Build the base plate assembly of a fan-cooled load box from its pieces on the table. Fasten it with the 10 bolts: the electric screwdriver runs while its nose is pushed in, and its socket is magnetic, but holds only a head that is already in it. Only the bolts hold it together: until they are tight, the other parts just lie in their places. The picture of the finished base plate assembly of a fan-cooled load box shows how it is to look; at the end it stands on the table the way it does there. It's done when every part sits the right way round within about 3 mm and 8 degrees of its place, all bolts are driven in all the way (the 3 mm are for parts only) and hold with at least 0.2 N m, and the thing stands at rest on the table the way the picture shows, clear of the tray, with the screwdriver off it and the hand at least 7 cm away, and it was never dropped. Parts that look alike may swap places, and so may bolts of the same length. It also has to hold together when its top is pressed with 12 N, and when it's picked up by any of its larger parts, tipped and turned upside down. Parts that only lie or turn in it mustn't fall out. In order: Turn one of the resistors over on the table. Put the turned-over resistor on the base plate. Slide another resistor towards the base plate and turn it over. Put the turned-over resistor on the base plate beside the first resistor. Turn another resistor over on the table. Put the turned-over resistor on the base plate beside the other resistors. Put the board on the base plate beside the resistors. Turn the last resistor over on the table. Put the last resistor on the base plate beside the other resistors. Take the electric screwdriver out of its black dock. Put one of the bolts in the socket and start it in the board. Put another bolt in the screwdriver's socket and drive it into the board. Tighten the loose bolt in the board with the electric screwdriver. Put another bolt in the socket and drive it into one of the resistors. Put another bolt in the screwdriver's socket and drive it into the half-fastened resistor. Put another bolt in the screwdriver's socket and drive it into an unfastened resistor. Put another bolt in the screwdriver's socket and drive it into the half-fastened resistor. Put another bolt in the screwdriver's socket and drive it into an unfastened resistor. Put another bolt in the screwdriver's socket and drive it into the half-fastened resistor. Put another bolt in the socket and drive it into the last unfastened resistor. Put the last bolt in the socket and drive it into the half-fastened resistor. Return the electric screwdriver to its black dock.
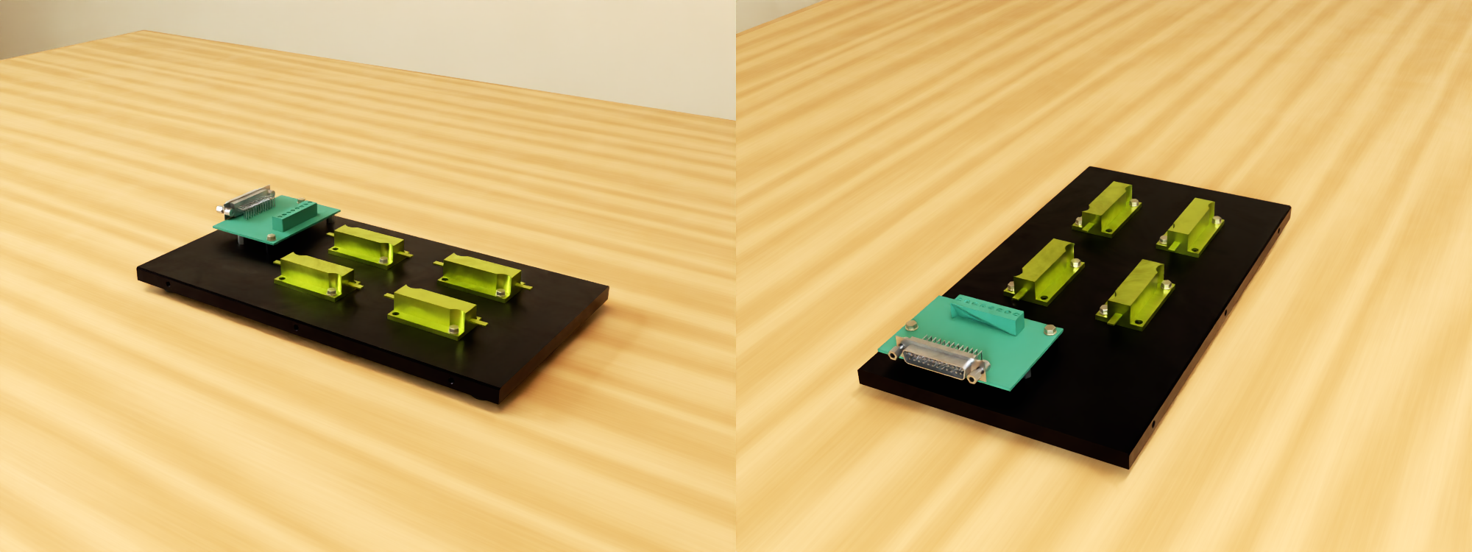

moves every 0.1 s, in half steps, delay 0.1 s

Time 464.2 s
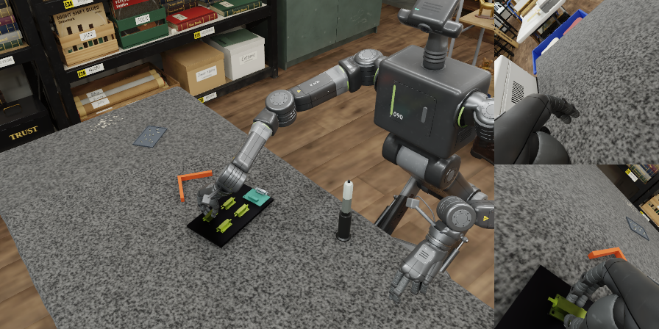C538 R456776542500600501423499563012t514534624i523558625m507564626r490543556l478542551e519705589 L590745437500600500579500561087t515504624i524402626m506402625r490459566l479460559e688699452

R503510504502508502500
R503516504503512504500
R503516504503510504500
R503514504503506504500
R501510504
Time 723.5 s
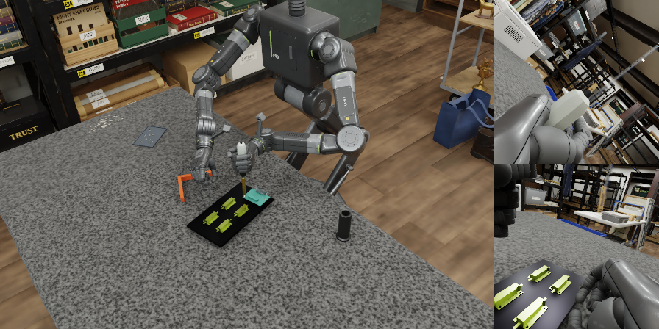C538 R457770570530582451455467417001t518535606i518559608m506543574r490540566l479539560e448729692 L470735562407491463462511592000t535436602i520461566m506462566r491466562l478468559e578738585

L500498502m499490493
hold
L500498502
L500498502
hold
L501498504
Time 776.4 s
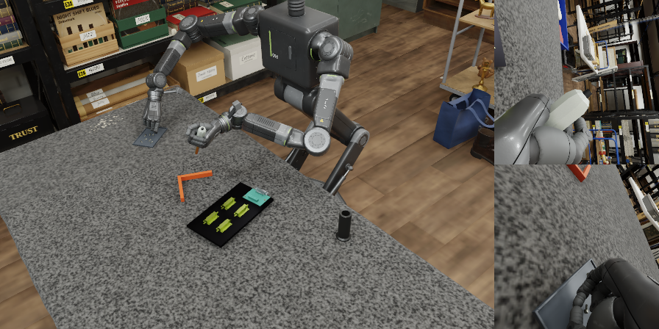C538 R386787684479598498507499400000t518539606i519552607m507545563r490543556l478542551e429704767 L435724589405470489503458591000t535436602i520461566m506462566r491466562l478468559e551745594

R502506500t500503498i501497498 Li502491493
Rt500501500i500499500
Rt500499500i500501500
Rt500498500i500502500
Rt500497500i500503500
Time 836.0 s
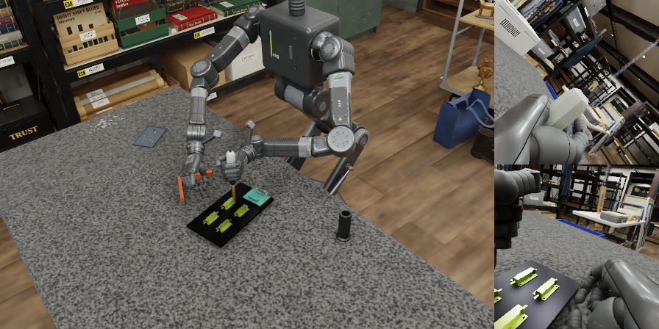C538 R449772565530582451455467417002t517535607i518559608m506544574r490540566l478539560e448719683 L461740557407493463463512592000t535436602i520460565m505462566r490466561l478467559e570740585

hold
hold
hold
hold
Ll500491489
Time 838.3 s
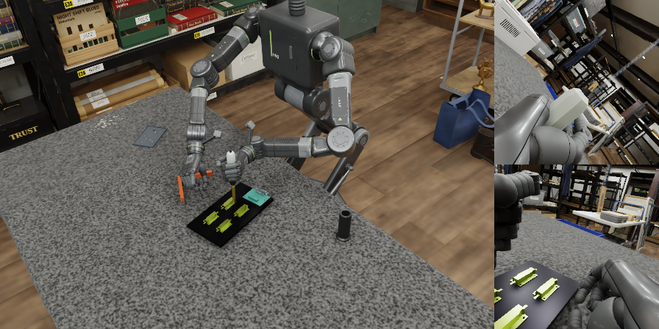C538 R449772565530582451455467417002t517535607i518559608m506544574r490540566l478539560e448719683 L461740557407493463463512592000t535436602i520460565m506462566r490466561l478467559e570740586

hold
hold
Ll500492489
hold
hold
hold
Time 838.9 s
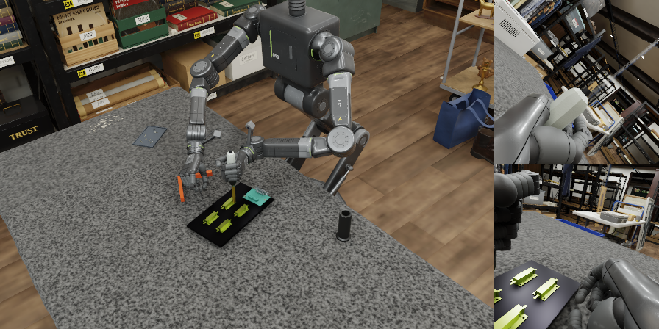C538 R449772565530582451455467417002t517535607i518559608m506544574r490540566l478539560e448719683 L461740557407492463463513592000t535435602i520460566m506462566r490466561l478467559e570740586

L503504504i500492493
L503500504
L501494504
L501486504i501493492
L503472504m499491493
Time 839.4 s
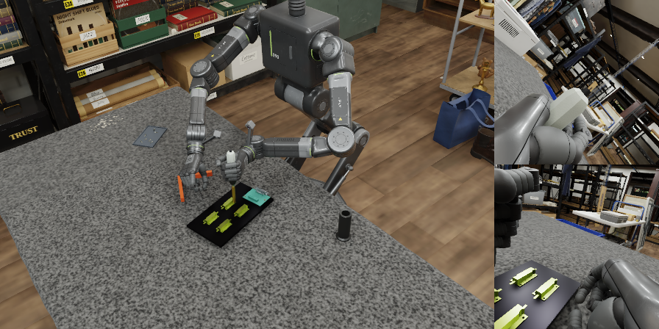C538 R449772565530582451455467417002t517535607i518559608m506544574r490540566l478539560e448719683 L461740557407492464463512592000t535435602i520460566m506462566r490466561l478467559e571740585

L503456504r500492494e500484488
L503456504
L502466502
L500480502
hold
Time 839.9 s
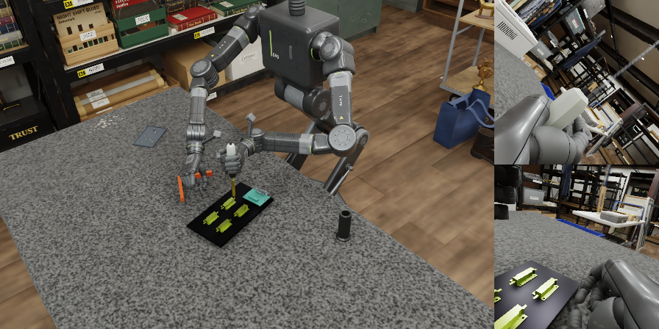C538 R449772565530582451455467417002t517535607i518559608m506544574r490540566l478539560e448719684 L462732557407492463462512592000t535435602i520460565m505462565r491466561l478468558e571737583

Lr498493494
Lm500491494
hold
hold
hold
hold
hold
hold
hold
Lr499492494
hold
hold
Li500493492
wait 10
Ll500491490
hold
hold
Ll501492490
hold
hold
hold
Lr499492495
hold
Ll500493490
hold
hold
hold
hold
hold
hold
Lr499492494
Lm499491494
hold
Ll500492491
hold
hold
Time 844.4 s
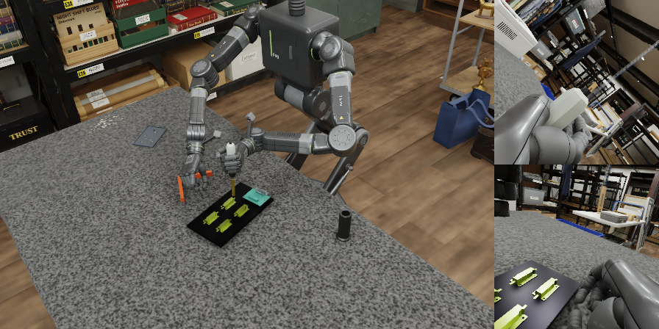C538 R449772565530582451455467417002t517535607i518559608m506544574r490540566l478539560e448719683 L462732557407492463462511592000t535435602i520460565m505462566r491465561l478467559e571737583

Lr498493494
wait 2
Lm500491494
hold
Ll499493490
hold
Lr499492494
R500498510502502500500 L497490507502502500500
R494498523502506502500 L492482512504502501500
R485498545507512503500 L479470522509506505500r500493494
R471496570511518504500 L468460538513510508500i501493492l500493490
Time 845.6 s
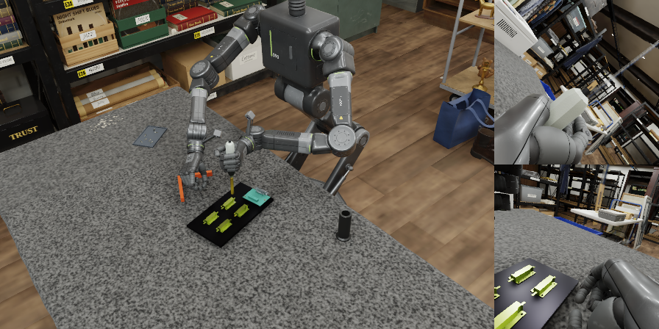C538 R448772567528583452453468418002t517535607i518559608m506544574r490540566l478539560e447721686 L460730558407491464463509593000t535435602i520460565m505462566r490466561l477468559e570737583

R460496588513524506500 L454458550518514513500
R454500601514530510500 L442464554523518516500e451506510
R453502605516532510500 L435478558527520516500
R452500603515530508500e478514575 L439492559527520516500l501492490
R452500603517530507500 L439500561527520518500
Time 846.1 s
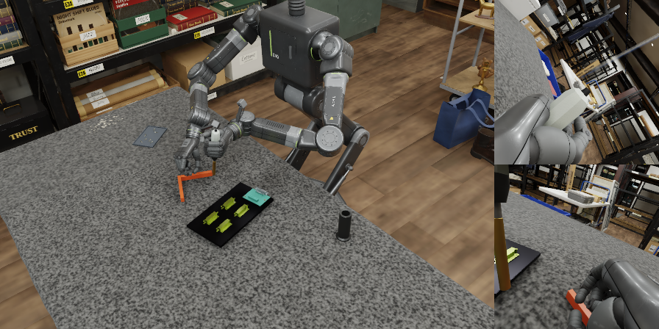C538 R436772590511590457436474427002t517535607i518559608m506544574r490540566l478539560e442732706 L447722571404485475477487596000t535435602i521460565m505462566r491466561l477468559e560739586

R452502603519530507500 L437502561525520518500e450514527
R454504601519530505500 L439504559525520514500
R454502601519530505500e483494558 L443506556522518512500r498493494
R456502603519530503500 L455506544518514511500
R458504600521530503500 L470502529512508508500
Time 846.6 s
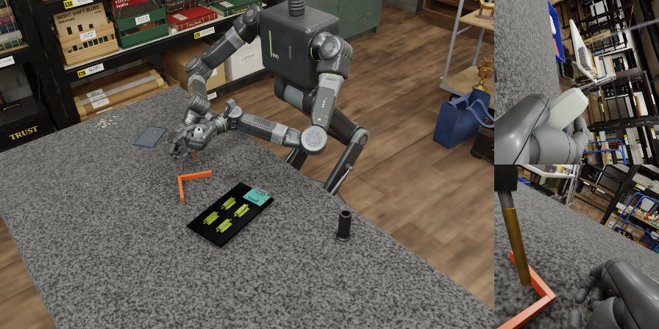C538 R423773616497595470420479444002t517535607i518559608m506544574r490540566l478539560e437733723 L431723585404474486496465593000t535435602i521460565m505462566r490466561l478467559e548743593

R458506600520528501500e488488547 L486500513507504503500
R454504601520530501500 Ll500493490
R452504603520530499500 Lm500491493
R451504608520530499500e490480550
R449504608522530496500
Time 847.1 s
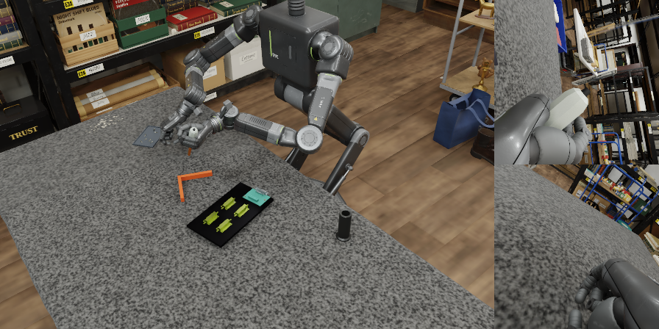C538 R411774643490599487408486464002t517535607i518559608m506544574r490540566l478539560e434731736 L428724588405472488500461592000t535435602i521460565m506462565r490466561l478467558e545744596

R449504604520530497500 Lr499492494
R449506604519530495500
R447506608519530495500e493478546 Li500493492
R445504605519530493500 Lm499491494
R444504603519532493500
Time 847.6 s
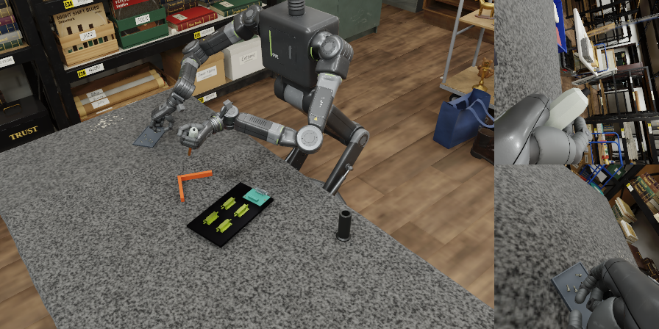C538 R397776670493600506401494488002t517535607i518559608m506544574r490540566l478539560e432725749 L428724588405472488500461592000t535435602i520460565m506462565r490466561l478468558e545743596

R449502596517530493500
R454504591515528495500 L502496500
R465504571512522496500
R478500548510514498500e498486511
R490498526506508499500
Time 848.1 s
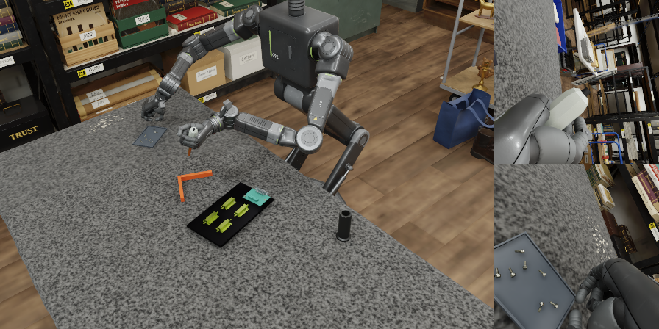C538 R385777692502598519401500511002t517535607i518559608m506544574r490540566l478539560e432722756 L428724588405472488500461592000t535435602i520460565m505462565r490466561l478468558e545744596

hold
hold
hold
hold
hold
Lm500491494r500492495
R502496500
hold
hold
Lr499492494
hold
hold
Lr498492494
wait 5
Ll500492491
hold
hold
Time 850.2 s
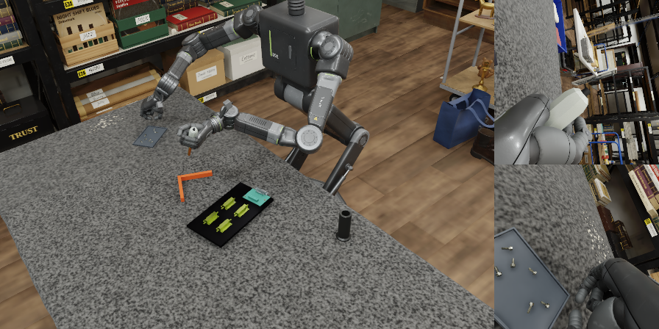C538 R384777695502598521401500513002t517535607i518559608m506544574r490540566l478539560e432720757 L428724588405472488500461592000t535435602i520460565m506462566r490466561l478467558e545743596

hold
hold
hold
hold
hold
hold
hold
hold
hold
Ll500493490
hold
hold
Lr499492494
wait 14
Lr500493493
hold
hold
hold
Lr499492494
hold
hold
hold
Li501492492r498492494
hold
hold
hold
Lm499490495
hold
hold
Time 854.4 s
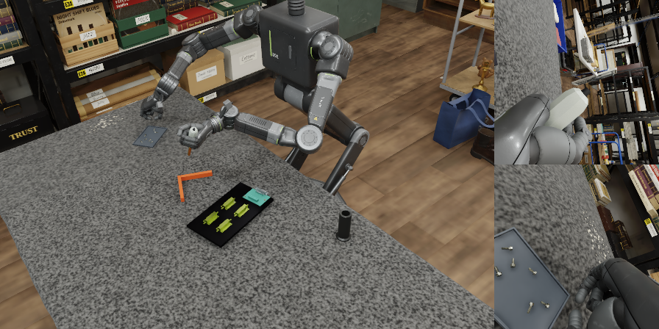C538 R384777695502598521401500513002t517535607i518559608m506544574r490540566l478539560e432720757 L428724588405472488500461592000t535435602i521460565m505462566r490466561l478468558e545743596

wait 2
Lm500491494
hold
R502500498
R501506494500500502500
R500518488501500506500
R500534478502498510500 Lr499492495
R500544474502498510500 Lm499491494
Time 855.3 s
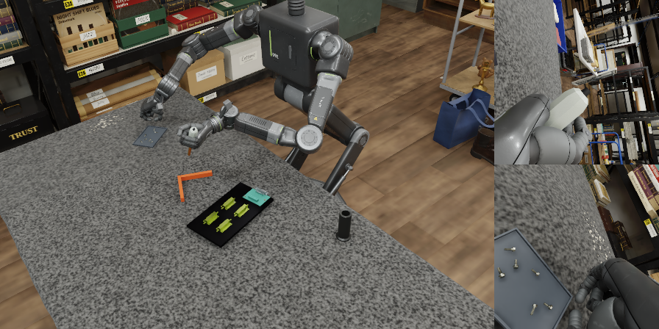C538 R383779694501598521401498513002t517535607i518559608m506544574r490540566l478539560e432721756 L428724588405472488500461592000t535435602i521460565m505462566r490466561l478468558e545743596

R501540480
R501528492501500504500
R502516498
R504510499 Lr499492494
R504506499 Lm500491493
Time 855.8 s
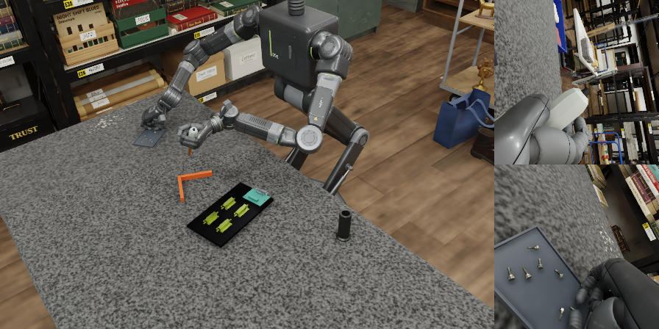C538 R383788690496597522401493512002t517535607i518559608m506544574r490540566l478539560e433726751 L428724588405472488500461592000t535435602i521460565m505462566r490465562l478468558e545743596

R502510500t501500500 Li500492492
R502512502
R504512501t501503501i500497501
R504512501i500496501
Rt501503501 Lm500491494
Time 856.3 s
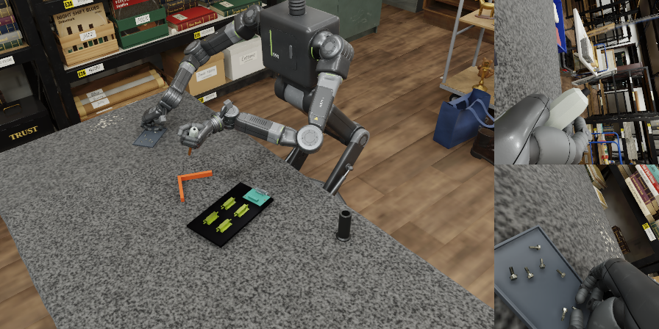C538 R383789689495598522401492512001t516536605i518559607m506544574r490540566l478539560e434727750 L428724588405472488500461592000t535435602i520460565m505462565r491466561l478468558e545743596

Rt501502501i500496501 Ll501492491
Ri500496501
hold
Rt501502501i500497501
R505508503t501499500i500500501
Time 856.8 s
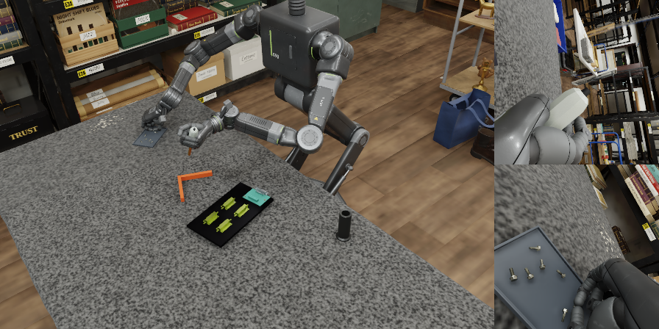C538 R383789689495598521401492512000t517539605i519553607m506544574r490540566l478539560e434727750 L428724588405472488500461592000t535435602i520460565m506462566r491465561l478467559e545743596

R504502501t501502499i500498499m500500498r500501498l501500498
R504496501t502504498i501496498m500500497r500500497 Ll500493490
R506488501t501504498m500500497l501500497
R504482501t501505498i501495498m500500497r500500497
R502480502m500500497r500500497l501500497
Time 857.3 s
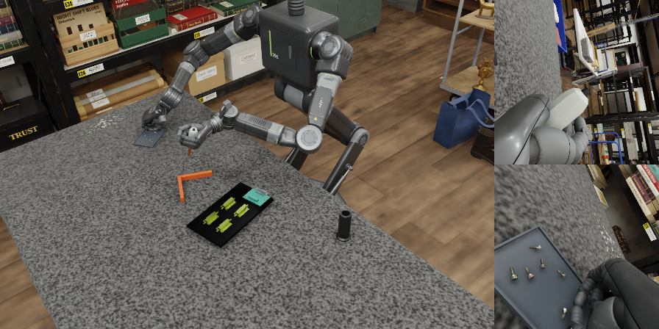C538 R383788689496597522401493512000t518539606i519553607m506544572r490540564l479539557e433727751 L428724588405472488500461592000t535435602i520460565m506462566r491465561l478467559e545743596

Rm500500497
R502494500t500506497m500500497r500500497l500500498 Lr499493493
Ri501495497m500500497l500500498
Rm500500497r500501497l500500498
Rm500500497l500501498
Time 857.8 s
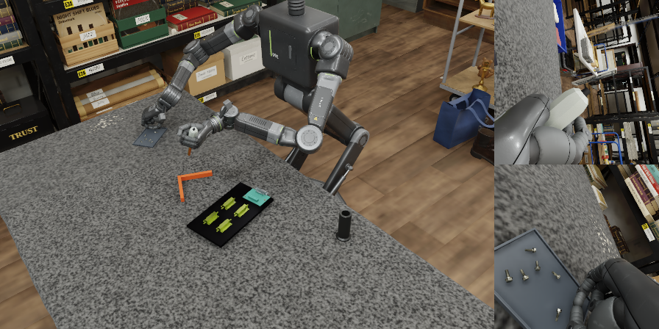C538 R383786689496597522401493512000t518539606i519553607m506544567r490540560l479539554e433726751 L428724588405472488500461592000t535435602i520460565m506462566r491466561l478467558e545743596

Rm500500497r500501498 Lr499492494
Rm500501498r500501498l500501499 Li501493492
Rm500501498l500501499 Lm499491494
Rr500501499
Rr500502499l500501499 Ll500493491
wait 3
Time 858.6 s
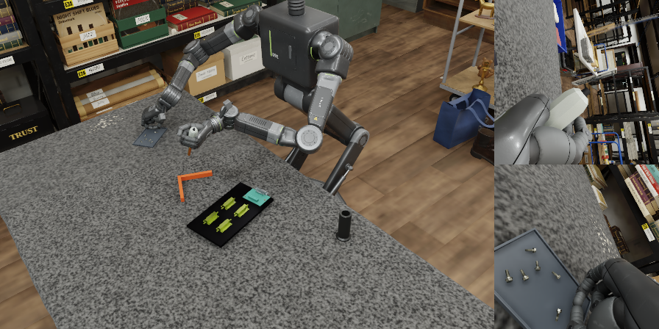C538 R383786689496597522401493512000t517540606i520553607m506545562r490543556l478542551e433726751 L428724588405472488500461592000t535435602i521460565m505462566r491466561l478467559e545743596

hold
Lm500491494
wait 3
R502496500500506500500 Lr499492495
R502494500500512500500
R502496498498522500500
R499496496498530500500 Li500492492
R497498496500536498500e495504460
R495496497500538498500
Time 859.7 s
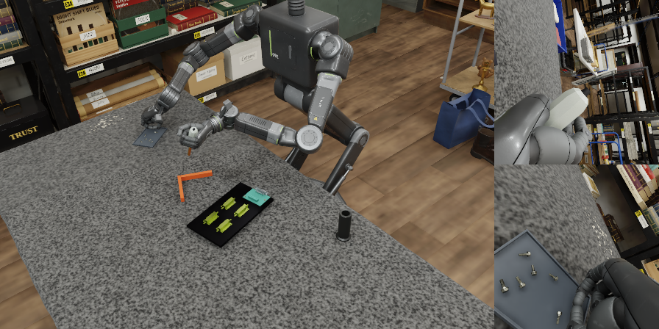C538 R383786689499598521404493526000t517540606i520553607m506545562r490543556l478542551e433727747 L428724588405472488500461592000t535435602i520460565m505462566r491465562l478467559e545743596

R498496498500540498500
R497496496498540498500
R500498498498540498500 Lr499493494
R500498498500538498500
R500498498500538500500
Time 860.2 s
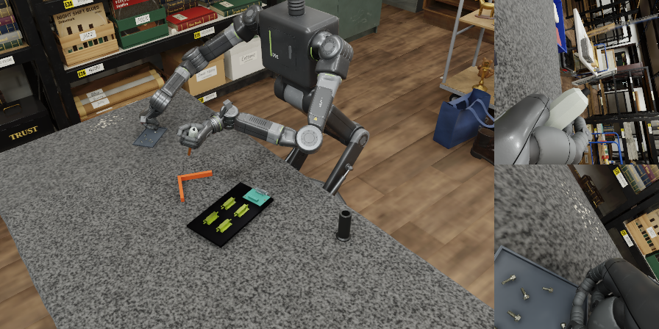C538 R382786688508598519418496557000t517540606i520553607m506545562r490543556l478542551e433729736 L428724588405472488500461592000t535435602i520460565m505462566r491465562l478467559e545743596

R498496498498540500500
R498498500498540498500t501505498 Ll500493490
R498498500500540498500
R498498498500540498500
R498496498500540500500
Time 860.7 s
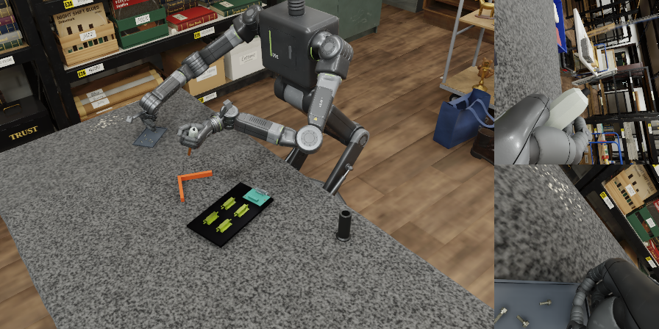C538 R381786688516598514443498582000t517540606i520553607m506545562r490543556l478542551e433729726 L428724588405472488500461592000t535435602i520460565m505462566r491466561l478467559e545743596

R498498500498540500500i501494496
R500498500498536498500
R500506500498526498500 Li501493492
R500512498500516500500
R502512500
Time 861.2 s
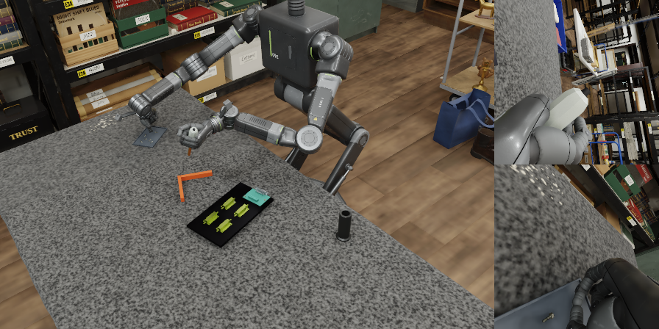C538 R380787687520598506471500596000t518540606i520553608m506545562r490543556l478542551e434726715 L428724588405472488500461592000t535435602i520460565m505462566r491466561l478468559e545743596

R504504499500502500500t500503499i500496498
Rt500501500i500499500
R502502502t500499500i500501500
Rt500498500i500502500
Rt500497500i500503500
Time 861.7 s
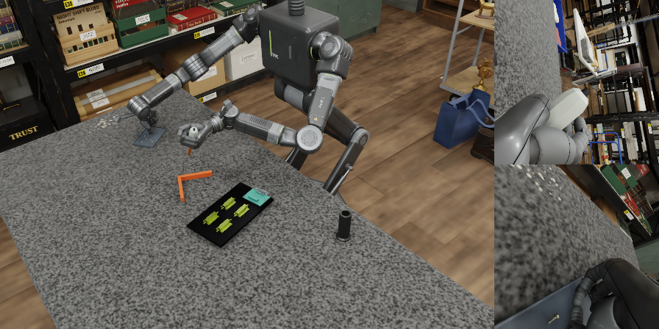C538 R380788687520598506475499597000t518540606i520553607m506545562r490543556l478542551e434725713 L428724588405472488500461592000t535435602i521460565m505462566r491466561l478468558e545743596

Rt500497500i500504501
Ri500505501
Rt500498500i500506502
hold
Ri500505502
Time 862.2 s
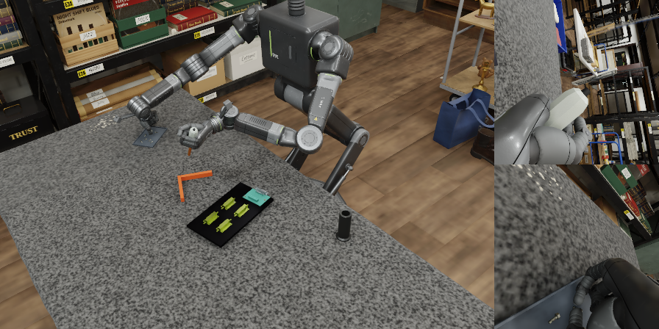C538 R380789687520598506475499597000t517536606i520556606m506545562r490543556l478542551e434725712 L428724588405472488500461592000t535435602i521460565m505462566r491466561l478468558e545743596

Ri500504502
hold
R502498502i500503502
R502494502i500503503 Li500492492r498493494
R502486502i500502503 Ll501492490
R500472502500496500500
R500462500498490500500i499499499m500499503r500498502l500499502
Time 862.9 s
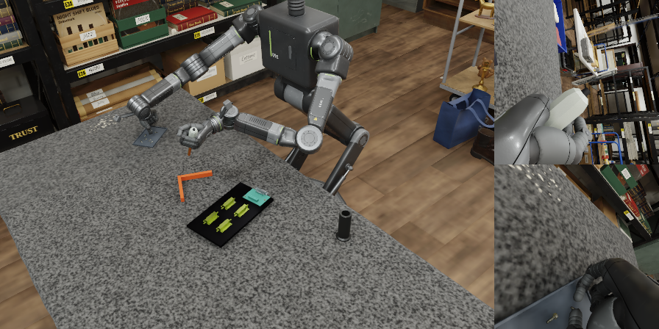C538 R380787687520598506474499597002t517535606i521561610m506545562r490543556l478542551e434725713 L428724588405472488500461592000t535435602i520460565m505462566r490466561l478467558e545743596

R502470498496476503500m500498507r500499504l500499503e491500540
R504484501494466503500m500498508r500497505l501497504
R505492503494460503500i499499499m500499507r500499506l501499505 Lr499492494
R505494503494460503500m500501505 Ll500493490
R504494501495460505500r500500504l500500503
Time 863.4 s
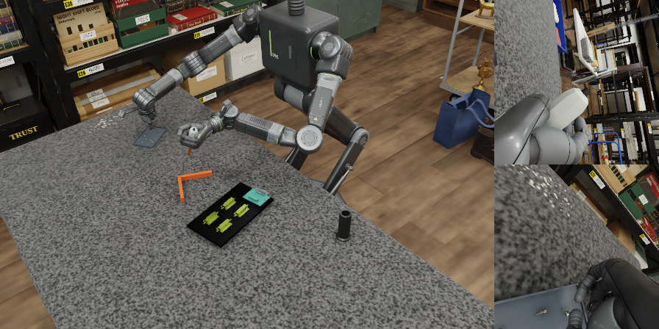C538 R380782687517598507451502587001t518535606i519559608m506543571r490540562l479539556e432726724 L428724588405472488500461592000t535435602i520460565m505462566r490466561l478467559e545743596

R504496501495460505500t500499501i499500500m500501502
R504496501494460503500r500500502l500500502 Lr499492494
R504494501494460503500l500500502
R504494499494460503500
R502494500494460503500 Lm500491493
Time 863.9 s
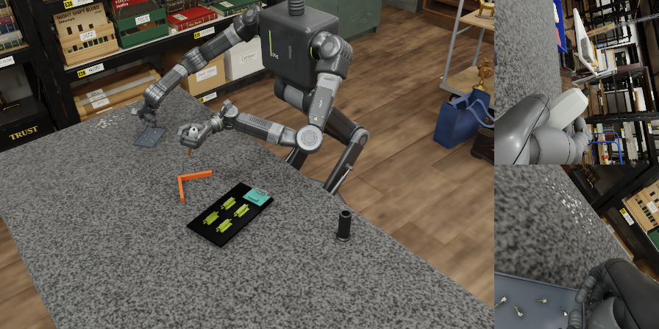C538 R380782688511599508424503565002t517535607i518559608m506544574r490540565l479539559e432728737 L428724588405472488500461592000t535435602i520460565m505462566r490466561l478467558e545743596

R504494499494460503500 Li501492492
R504492499495460505500e498486549
R504492499495460505500
R502492500494460503500 Lm499491494
R504494499492460503500 Lr500492494
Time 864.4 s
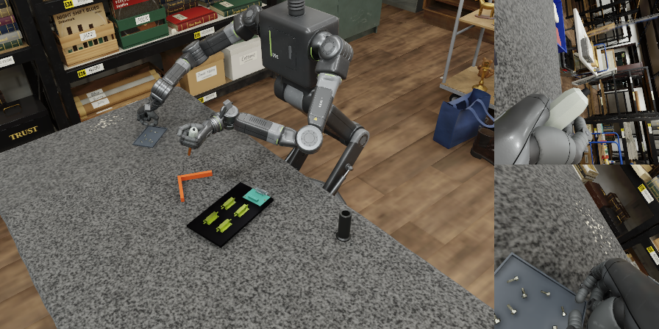C538 R380780687505600506406503534002t517535607i518559608m506544574r490540566l478539560e432726748 L428724588405472488500461592000t535435602i520460565m506462565r490466561l478468558e545744596

R504494501492460503500
R502494502494460503500
R500494500494460503500
R500494498494460501500 Lr499492494
R500496500494460501500
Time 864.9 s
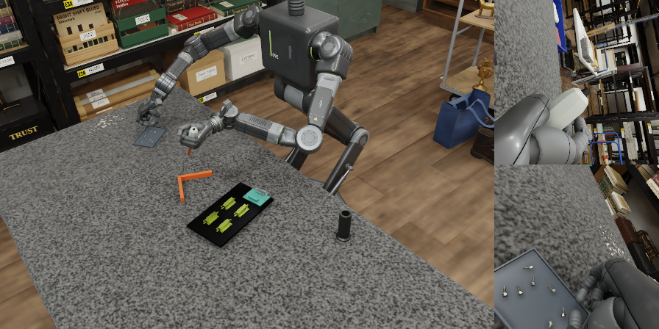C538 R380780687502600502400502499002t517535607i518559608m506544574r490540566l478539560e434722759 L428724588405472488500461592000t535435602i520460565m505462565r491466561l478468558e545744596

R500496500494460499500
R498496500494460499500 Lr498492494
R498494500493460497500
R498496502495460497500
R496498503495460497500 Lm500491494l500493491
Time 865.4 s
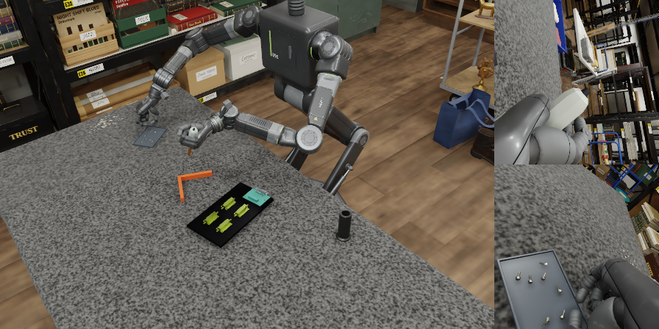C538 R380780687503600498407502464002t517535607i518559608m506544574r490540566l478539560e435718767 L428724588405472488500461592000t535435602i520460565m505462565r490466561l478467558e545744596

R496498501495460497500
R496496499495460495500
R496496499495460495500
R496498501495460495500
R498498500495460497500
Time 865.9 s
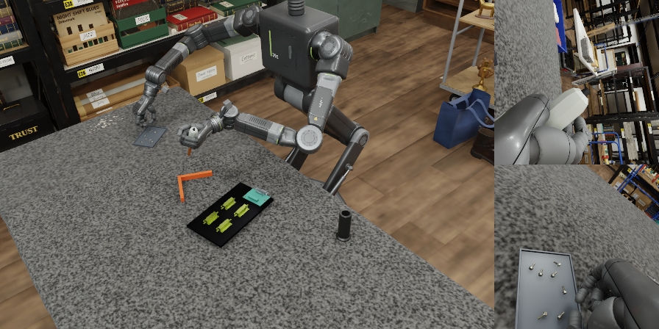C538 R378780687508600497425504434002t517535607i518559608m506544574r490540566l478539560e434715769 L428724588405472488500461592000t535435602i520460565m506462566r490466561l478468558e545744596

R498496498495460497500
R496496499495458495500
R496496499495458495500
R496496499495460497500
R498496498495460497500
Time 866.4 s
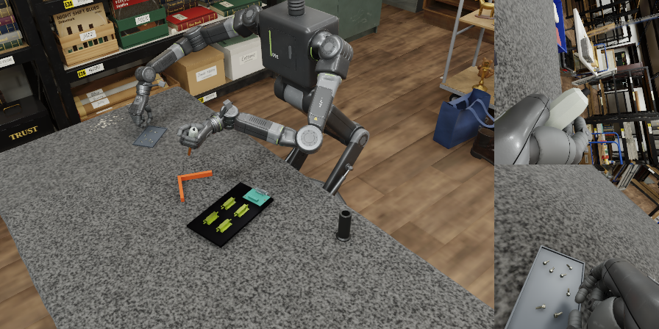C538 R377780687514599497453504412002t517535607i518559608m506544574r490540566l478539560e433716766 L428724588405472488500461592000t535435602i520460565m506462566r490466561l478468558e545744596

R496496501495460495500
R496498501495458495500
R498498498497460496500
R498498498497462496500 Lr499492494
R498496498497468496500
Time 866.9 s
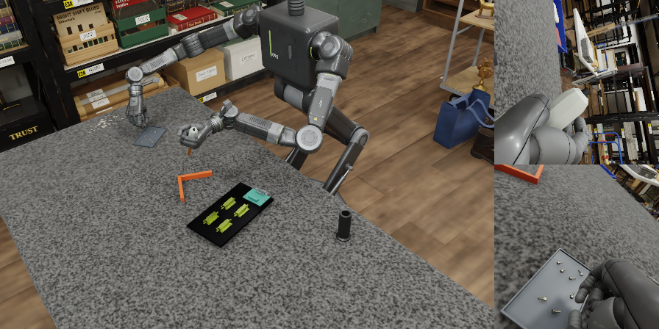C538 R376780687519598499486501401002t517535607i518559608m506544574r490540566l478539560e430718755 L428724588405472488500461592000t535435602i520460565m506462566r490466561l478468558e545744596

R500496500498476498500
R500496500500486500500
R502498500500494500500
R502498500
hold
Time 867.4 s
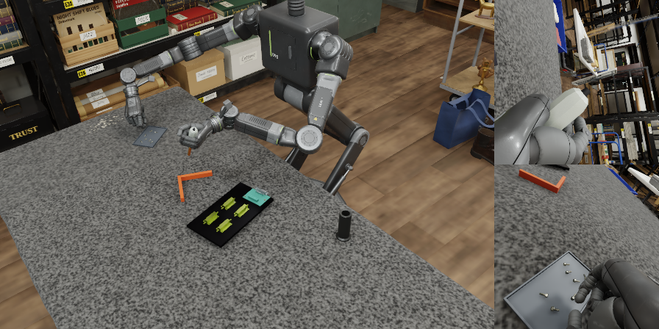C538 R375780687521598500502500400002t517535607i518559608m506544574r490540566l478539560e428718746 L428724588405472488500461592000t535435602i520460565m506462566r490466561l478468558e545744596

hold
Ll500492491
hold
hold
hold
hold
hold
hold
hold
hold
Li500492492
hold
hold
Ll500493490
hold
hold
hold
Lr500492495
hold
hold
hold
hold
Lr499492494
Ll501493490
hold
Lr498493494
Li501493492m499491494l500493490
hold
Ll499491490
hold
hold
hold
hold
Lm500491494
hold
hold
hold
hold
hold
hold
Lr500492494
hold
hold
hold
hold
hold
hold
Lr498492494l500491489
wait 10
R504498501500498500500
R508502501500494500500 Lr499492494
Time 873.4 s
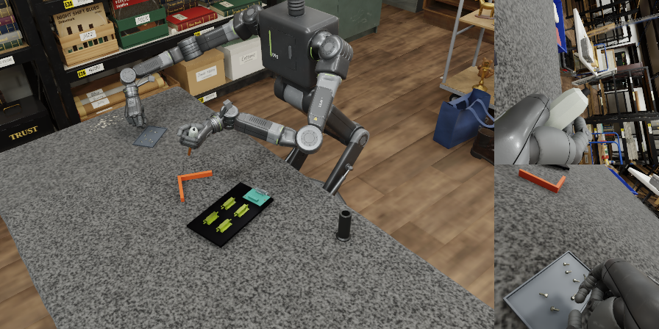C538 R375780687521598500502500400002t517535607i518559608m506544574r490540566l478539560e428718746 L428724588405472488500461592000t535435602i520460565m505462566r490466561l478467558e545744596

R514510500500488500500 Ll500491490
R522522498500478500500
R526528500502476500500 Lm500491494
R522528498502482500500 Li500492492
R512524500500490502500 Ll499491490
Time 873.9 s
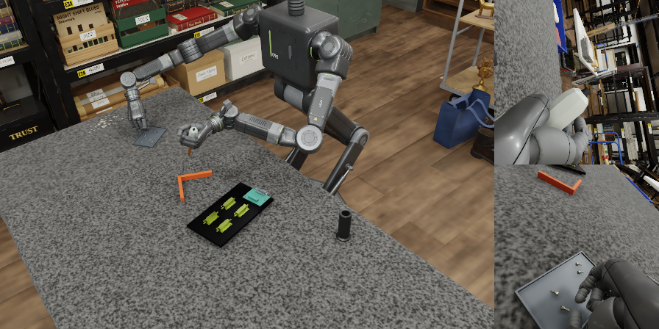C538 R379784687521598503514500401002t517535607i518559608m506544574r490540566l478539560e428719742 L428724588405472488500461592000t535435602i520460565m505462566r490466561l478467558e545744596

R506516501
R502508500
R502508500
R502510498
R504512499
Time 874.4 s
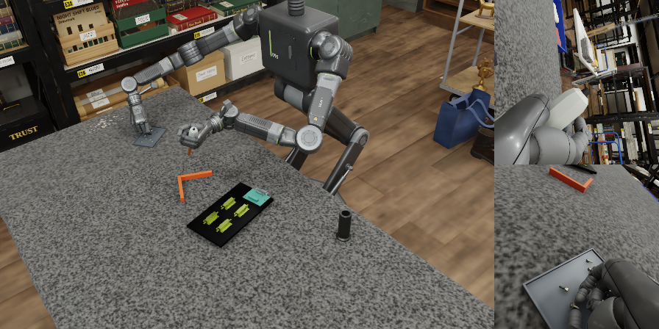C538 R380789687520598504519500402002t518535606i518559608m506544574r490540566l478539560e429721739 L428724588405472488500461592000t535435602i520460565m506462566r490466561l478467558e545744596

R504514499t499503501i500497501
Rt499504501i500496501
hold
Ri500496501
R505512505i500496501
